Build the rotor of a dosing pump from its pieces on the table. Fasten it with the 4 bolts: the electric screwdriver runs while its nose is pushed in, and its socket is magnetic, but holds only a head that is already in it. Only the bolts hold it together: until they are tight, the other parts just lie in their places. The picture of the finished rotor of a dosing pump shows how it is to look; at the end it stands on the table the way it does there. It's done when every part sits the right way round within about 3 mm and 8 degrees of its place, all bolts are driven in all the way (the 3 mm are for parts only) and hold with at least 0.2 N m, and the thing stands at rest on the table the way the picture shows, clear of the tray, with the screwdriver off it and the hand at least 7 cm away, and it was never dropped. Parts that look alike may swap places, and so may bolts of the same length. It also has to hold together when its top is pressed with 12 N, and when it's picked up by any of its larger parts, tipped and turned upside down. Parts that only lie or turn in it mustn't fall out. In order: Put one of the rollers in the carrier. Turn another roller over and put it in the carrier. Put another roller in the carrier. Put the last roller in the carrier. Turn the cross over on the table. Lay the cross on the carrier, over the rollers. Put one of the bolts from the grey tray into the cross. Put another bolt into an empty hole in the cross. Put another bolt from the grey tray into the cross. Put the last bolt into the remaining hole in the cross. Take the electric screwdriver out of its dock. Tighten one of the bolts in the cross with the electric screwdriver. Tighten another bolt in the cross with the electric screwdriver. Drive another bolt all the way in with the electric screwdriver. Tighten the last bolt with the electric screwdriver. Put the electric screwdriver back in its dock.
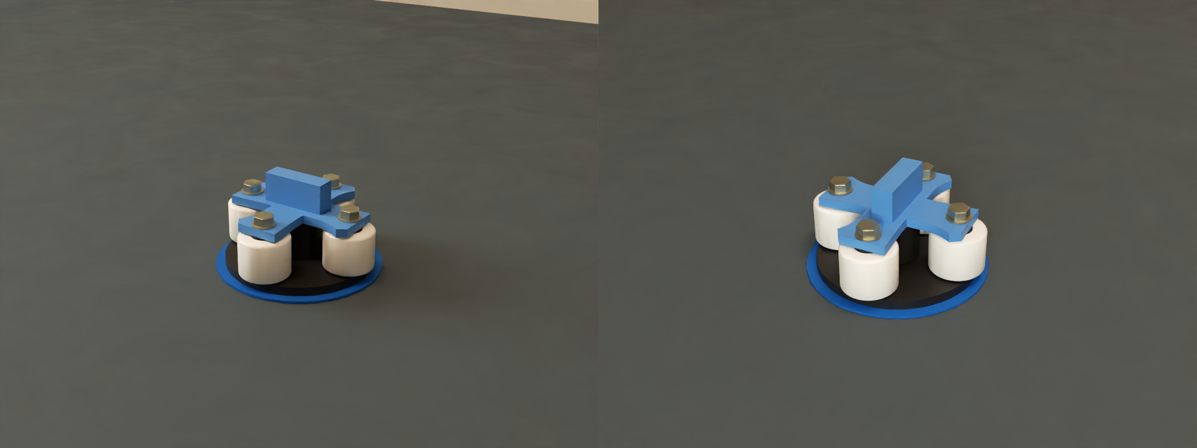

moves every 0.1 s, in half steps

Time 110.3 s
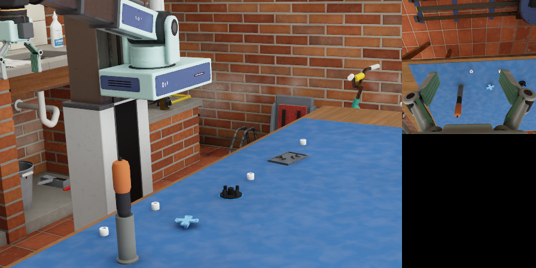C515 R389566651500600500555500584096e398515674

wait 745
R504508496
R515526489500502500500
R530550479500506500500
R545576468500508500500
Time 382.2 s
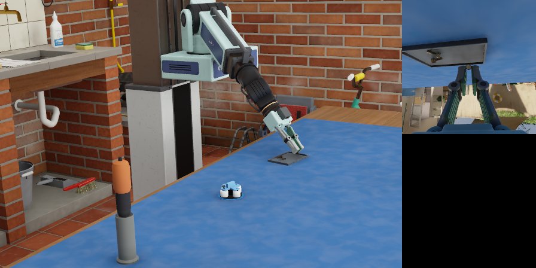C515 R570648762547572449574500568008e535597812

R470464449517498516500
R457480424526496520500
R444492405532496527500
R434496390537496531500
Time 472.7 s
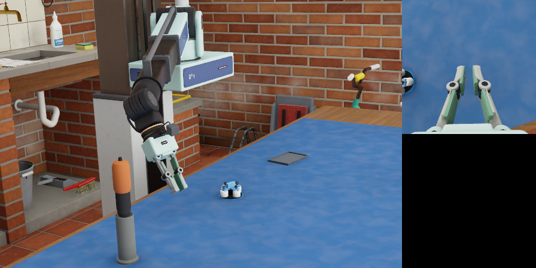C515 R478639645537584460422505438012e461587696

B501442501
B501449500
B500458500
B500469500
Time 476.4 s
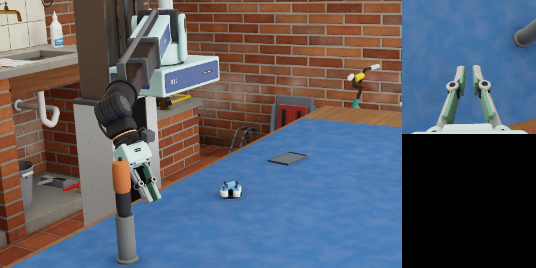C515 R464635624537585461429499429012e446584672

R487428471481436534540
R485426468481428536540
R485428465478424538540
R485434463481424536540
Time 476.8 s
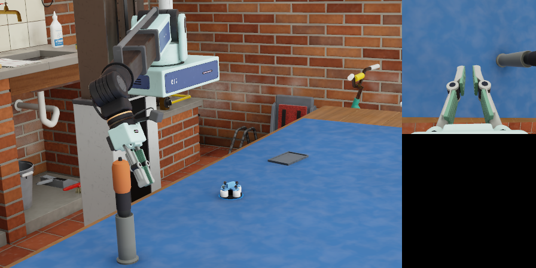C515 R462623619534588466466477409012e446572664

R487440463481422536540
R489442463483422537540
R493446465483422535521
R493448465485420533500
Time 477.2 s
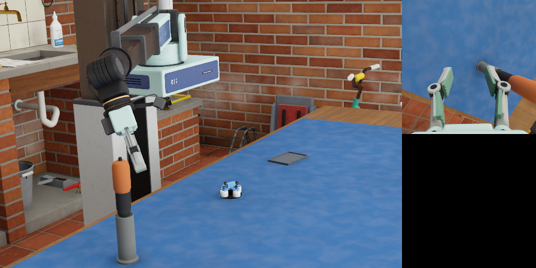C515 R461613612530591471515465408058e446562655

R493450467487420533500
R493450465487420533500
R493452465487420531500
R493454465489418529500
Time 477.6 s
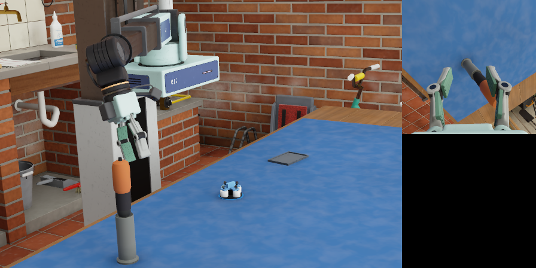C515 R460605607525594476561466429057e448553646

R491456465491418529500
R491458465491416529500
R491460465491416527500
R489460463494416526500
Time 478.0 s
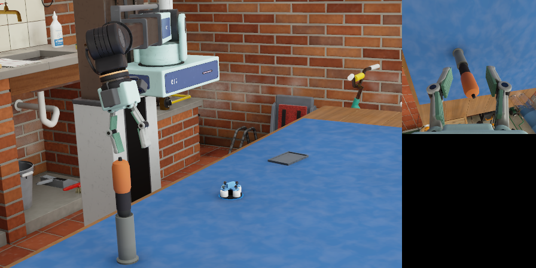C515 R459598601520596482592476468057e449545637

R489462463496416524500
R489464463498416524500
R491466463500416522500
R491470463502416522500
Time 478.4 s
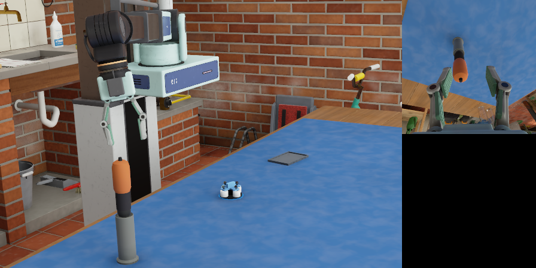C515 R457592595513598489598489516057e451538627

R491476461502414520500
R491482463504414518500
R491488463505414516500
R491494465507418517500
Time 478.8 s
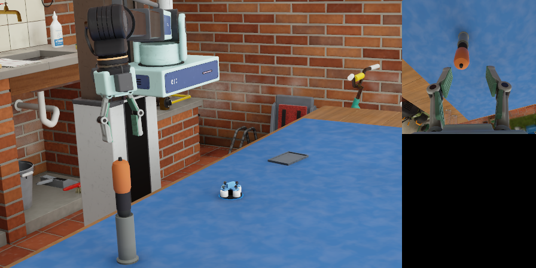C515 R456589589506600496579498561057e453535617

R491502469507426515500
R494518475505444511500
R495530484503464506500
R499526492
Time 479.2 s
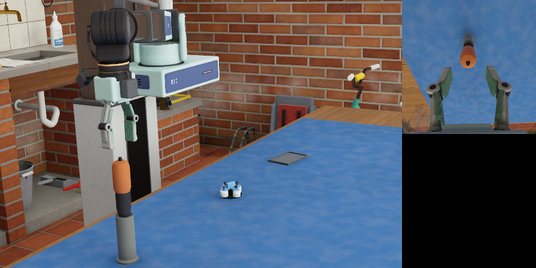C515 R455592585501600500556500583057e455536610

hold
hold
R500500500500500500500
hold
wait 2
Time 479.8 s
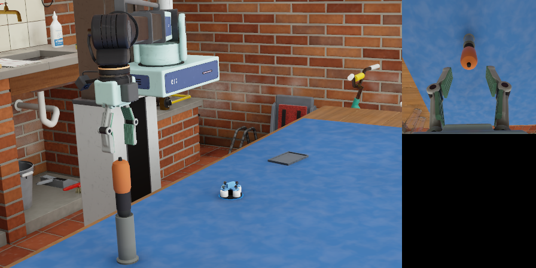C515 R455593585501600500555500584057e456538610

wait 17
R500514500
R500538500
R500566500
R502584500
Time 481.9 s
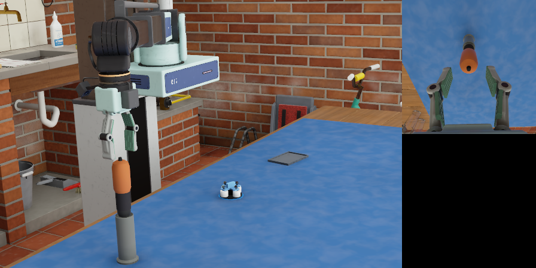C515 R455598585501600500555500584057e455542610

R502586500
R500576500
R500554500
R498530500
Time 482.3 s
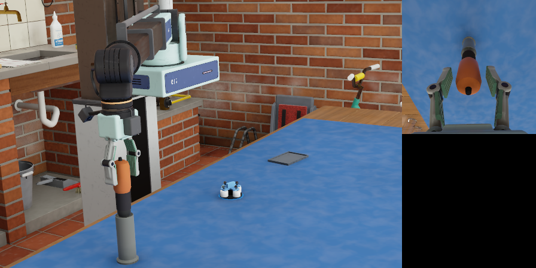C515 R455611585501600500555499584057e456554610

R500512500
hold
R500502500500500498462
R500500500
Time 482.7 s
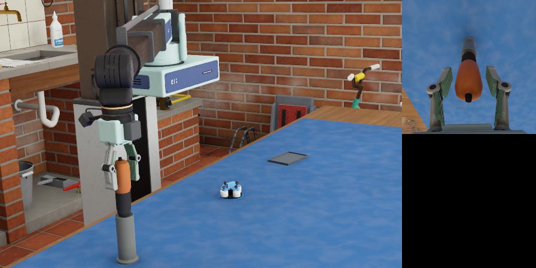C515 R455612585501600500555499584057e455555610

hold
hold
hold
hold
hold
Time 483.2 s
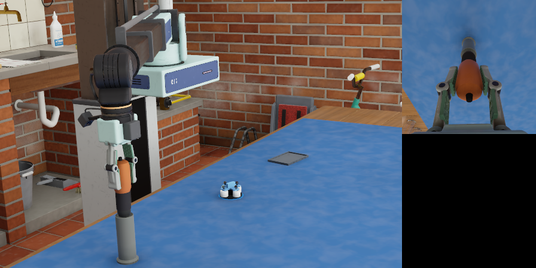C515 R455612585501600500555499584037e455555610

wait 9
R500500500
R498478500
R496452502
R498412502
R500384504
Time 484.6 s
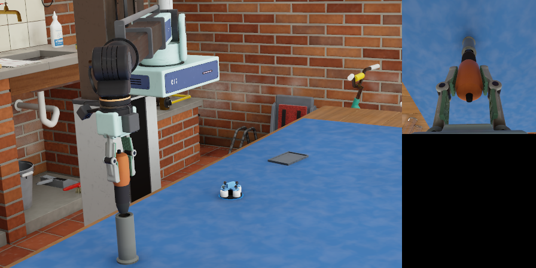C515 R454606585501600500555499584037e455550610

R502370504
R502368504
R505386509
R511410517
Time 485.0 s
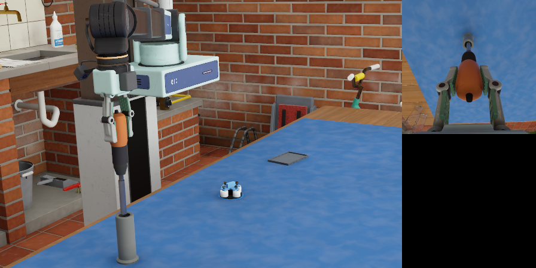C515 R455585586501600500555499583037e455531610

R527448537
R541480556
R559502580
R572514597
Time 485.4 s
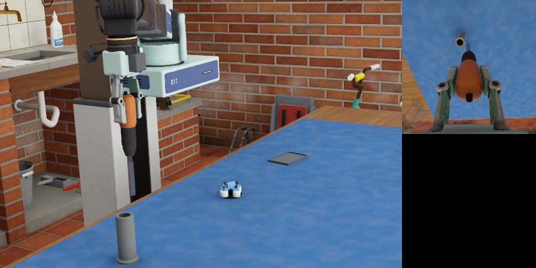C515 R460579594501600500555499584037e460526618

R579518606
R583520608
R583520606
R581520606
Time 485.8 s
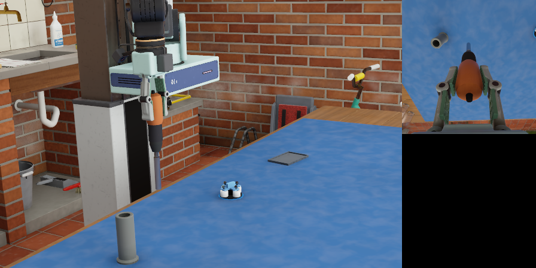C515 R474583612501600500555499583037e472529636

R583520606
R583522606500500502500
R583522606
R585524604
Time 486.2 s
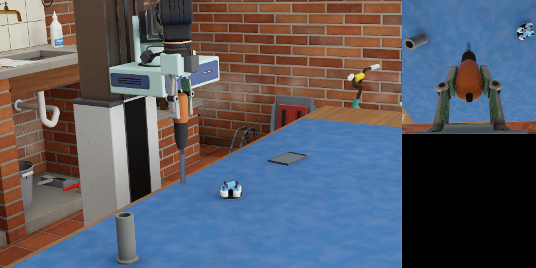C515 R487587630500600500555500584037e484533655

R585524606
R585524606
R583524608
R583526608
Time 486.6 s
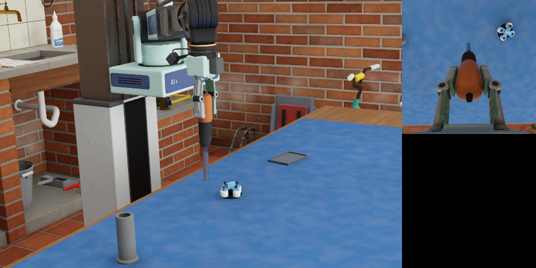C515 R501591648500600500555500583037e496537672

R582526610
R582526610
R573524599
R561524582
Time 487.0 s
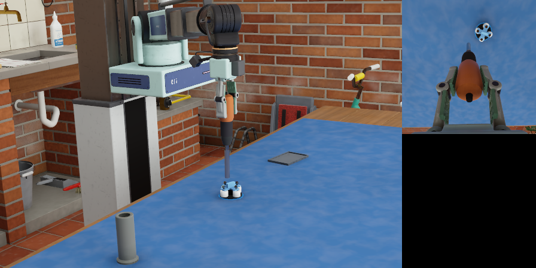C515 R514596667500600500555500583037e507541690

R543532556
R527540535
R512534517
R505518507
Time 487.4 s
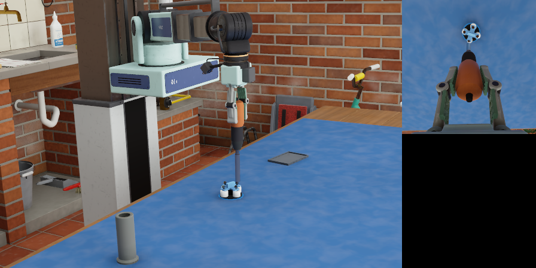C515 R520602674500600500555500584037e511547698

hold
hold
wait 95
R500498498502500500500
R491500483511500495500
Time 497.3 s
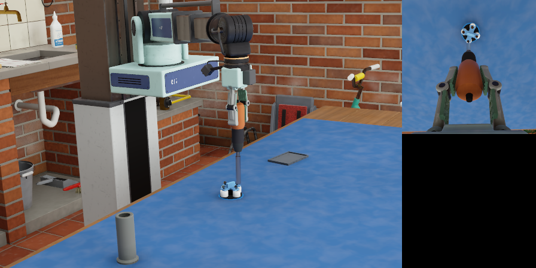C515 R520603674500600500555500584037e512547698

R479504462525500488500
R467510441538500483500
R460512428546500480500
R464512436540500482500
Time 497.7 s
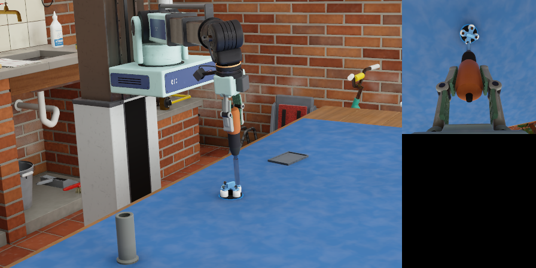C515 R516605667508598518554480582037e505550680

R470510451532500485500
R482506474
R491502489
hold
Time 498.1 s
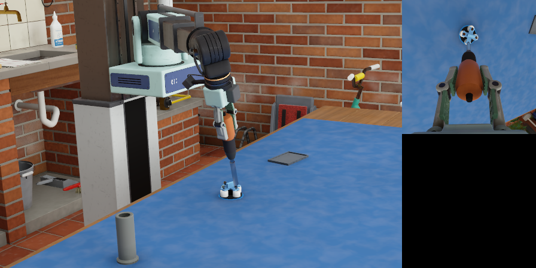C515 R513606660514594532553466578037e499553666

hold
hold
R500498500502500500500
hold
hold
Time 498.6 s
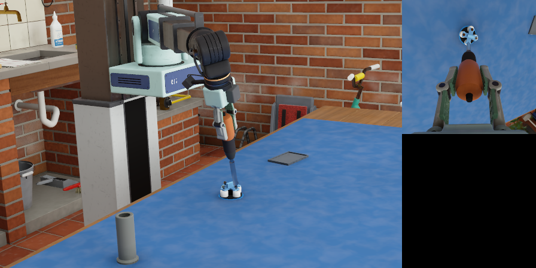C515 R512606660514594532553465578037e499553666

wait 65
R500500502
R500502502
R500504502
R500504502
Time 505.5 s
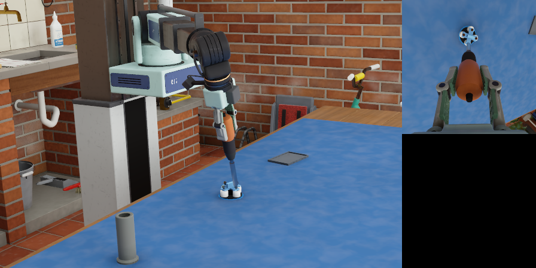C515 R512607660514594532553465578037e499554666

hold
R500500504
hold
R502500504
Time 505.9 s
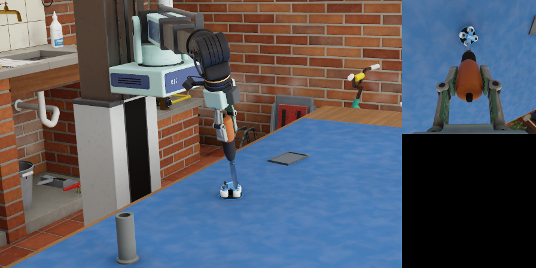C515 R512607661514594532553465578037e499554666

hold
hold
hold
hold
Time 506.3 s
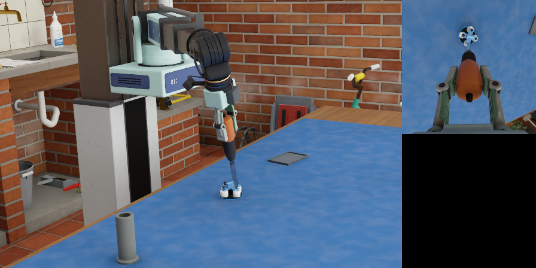C515 R513607661514594532553465578037e499554667

hold
hold
hold
hold
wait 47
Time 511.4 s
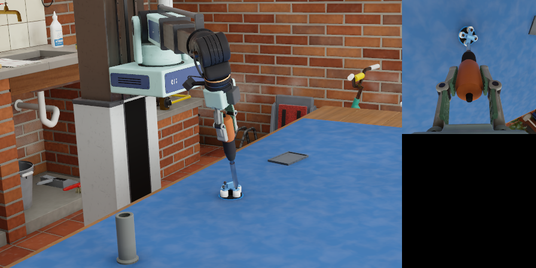C515 R513607661514594532553465578037e499554667

hold
hold
hold
hold
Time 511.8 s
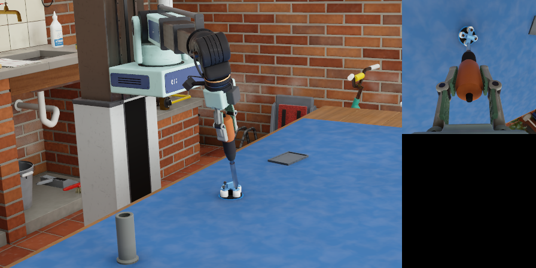C515 R513607661514594532553465578037e499554667

hold
hold
hold
hold
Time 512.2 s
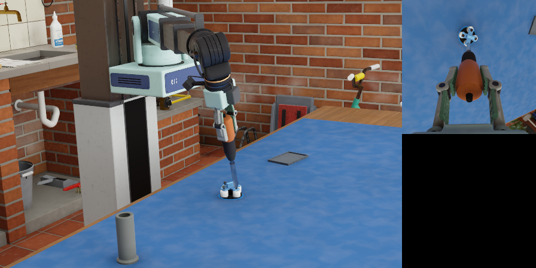C515 R513607661514594532553465578037e499554667

hold
hold
hold
hold
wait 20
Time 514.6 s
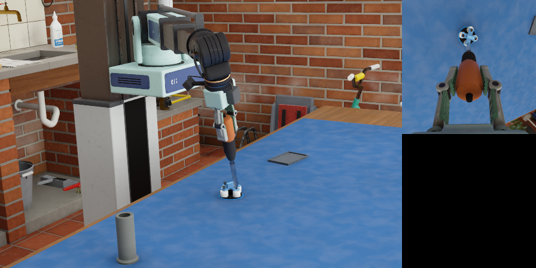C515 R513607661514594532553465578037e499554667

R502500504498500500500
R505496514492500503500
R508492523486500505500
R509490531481500506500
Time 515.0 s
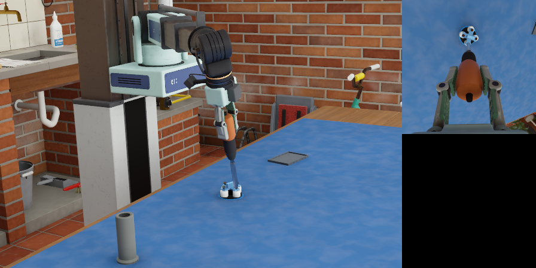C515 R513607663512596527553471579037e500553671

R511492533481500506500
R509494531481500506500
R511494531481500506500
R511496533479500506500
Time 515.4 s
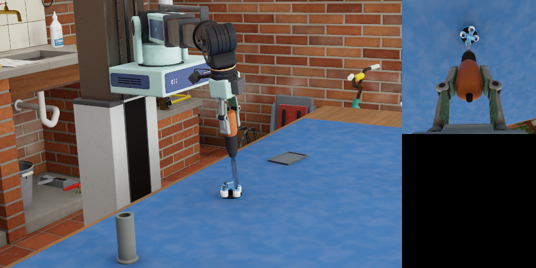C515 R515606669509598516554482582037e503551682

R509496529482484504500
R506498519486452497500
R501500508493420493500
R500500502495402491500
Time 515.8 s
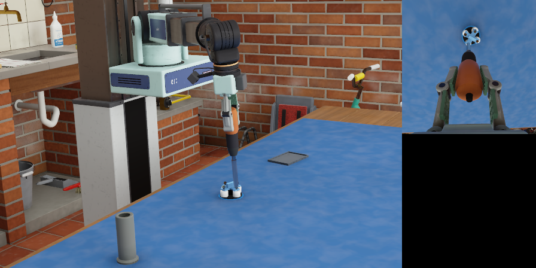C515 R516605672507599509528489595037e505550690

R500500502495416491500
R500500502498476498500
R500500500504542504500
R502500500507588509500
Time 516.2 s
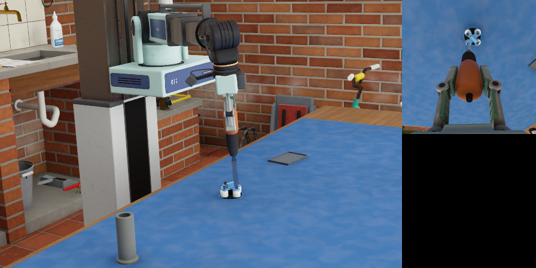C515 R516605672507599509518490598037e505550690

R500500498509606509500
R500500500509610511500
R500500498509610509500
R500500498509610511500
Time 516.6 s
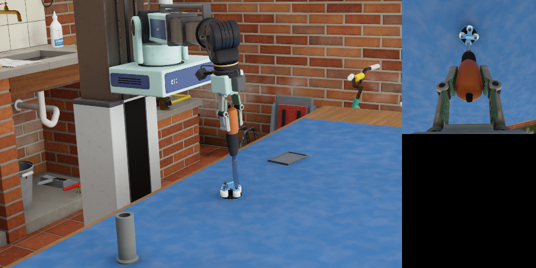C515 R516605671507599509573489567037e505550690

R500500498505578507500
R500500500502512500500
R500500502498450496500
R502500502497418492500
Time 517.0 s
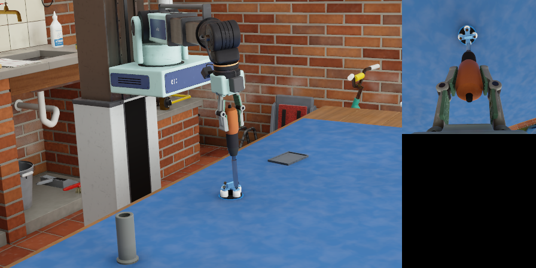C515 R516605671507599509577489563037e505550690

R502500502495420491500
R502500502497446494500
hold
hold
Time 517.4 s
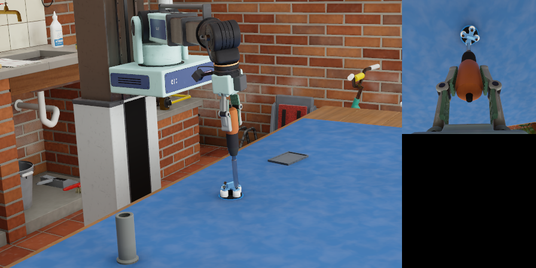C515 R516605672507599509555489583037e505550690

hold
hold
hold
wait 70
R502500502500500500500
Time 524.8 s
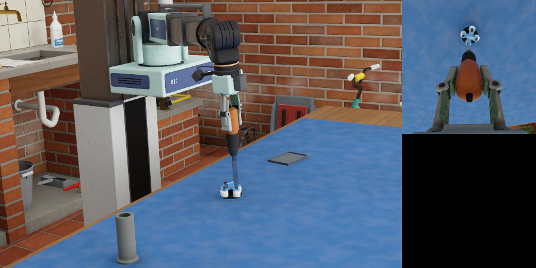C515 R516605672507599509555489583037e505550690

R509500509495500506500
R515498513491498509500
R515498513491488507500
R507498509496476504500
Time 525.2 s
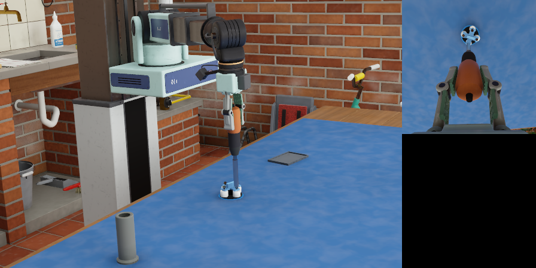C515 R518605673503600505554495584037e509549694

R502500504500466500500
R500500502500462498500
R500500502500462498500
R500500502500462498500
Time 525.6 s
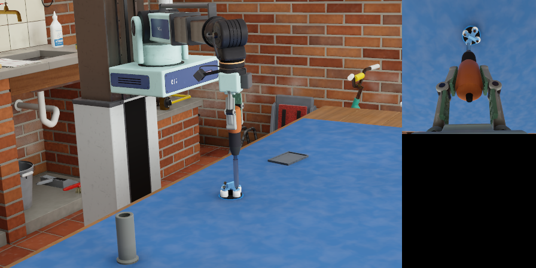C515 R518605674502600504535495593037e509549695

R500500500500462498500
R500500500500462500500
R500500500500462500500
R500500502500464498500
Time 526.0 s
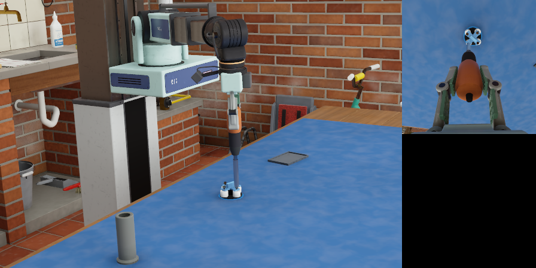C515 R518605674502600504514495599037e509549695

R500500502500464498500
R500500502500468498500
R500500500502490500500
R500500500502516502500
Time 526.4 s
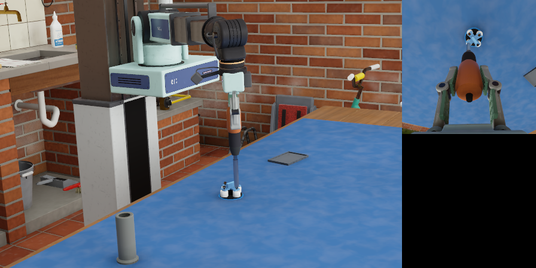C515 R518605674502600504496496600037e509549695

R500500500502536502500
R500500500502546502500
R500500500502548502500
R500500500502548502500
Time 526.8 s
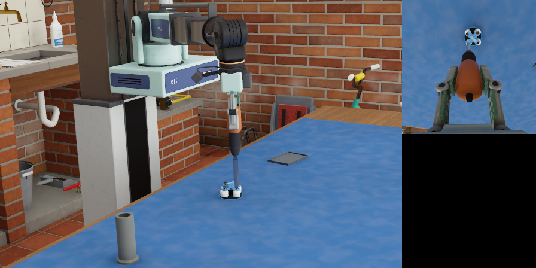C515 R518605674502600504519495598037e509549695

R500500500502548502500
R500500500502548502500
R500500500502548502500
R500500498502548502500
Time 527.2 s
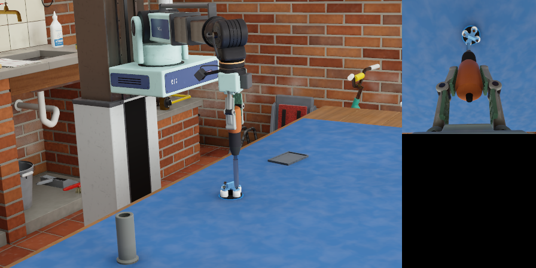C515 R518605674502600504546495589037e509549695

R500500500502546502500
R500500500502546502500
R500500500502546502500
R500500500502548502500
